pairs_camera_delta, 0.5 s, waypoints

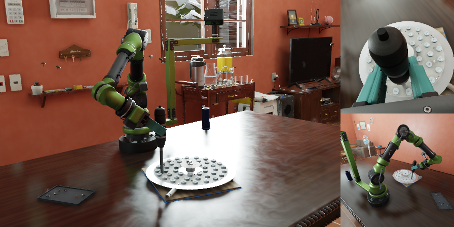R -37 52 1138, 75 52 41, 38 18 -91, 37. Camera 1228, -3 -98 -21

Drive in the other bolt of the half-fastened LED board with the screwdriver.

position x=+1 y=+5 z=+1 rotation rx=+0.1 ry=-0.1 rz=+0.1 grip=-37
